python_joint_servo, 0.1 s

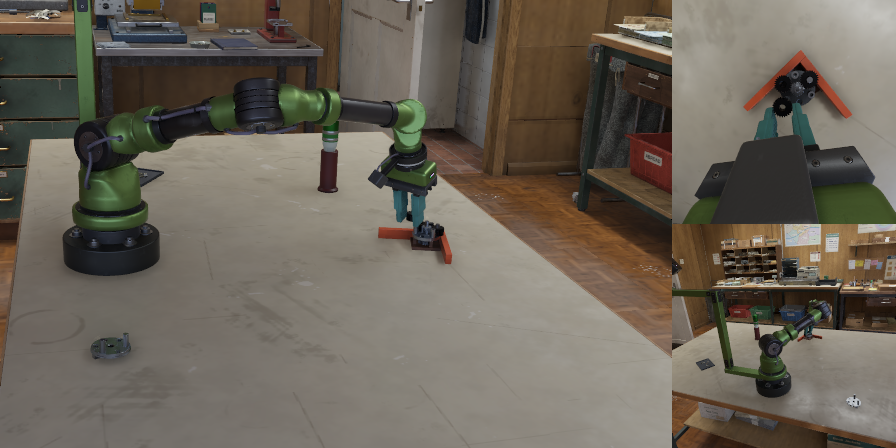R joints 45 68 71 75 -76 75 -42, 558 -34 65, 19 23 -95, 67 -74 -5, 25. Camera -49 -1558 633, 27 90 -34, 96 -27 5
arm.servo_j([0.778, 1.195, 1.243, 1.302, -1.332, 1.303, -0.731])
arm.gripper.move(0.025)

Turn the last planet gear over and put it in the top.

arm.servo_j([0.808, 1.226, 1.262, 1.288, -1.363, 1.278, -0.782])
arm.gripper.move(0.000)
